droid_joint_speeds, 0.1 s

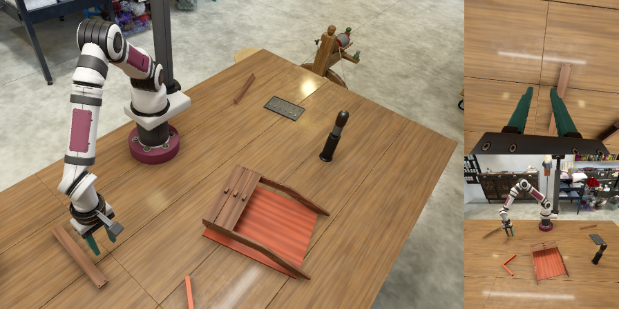R joints 57 39 101 -11 47 109, 228 -346 65, 0 1 -100, 2 -100 -1, 36. Camera 682 -484 829, -41 56 -72, 75 65 8

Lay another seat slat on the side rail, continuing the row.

[0.29, 0.36, -0.50, -0.05, 0.20, -0.24, 0.56]
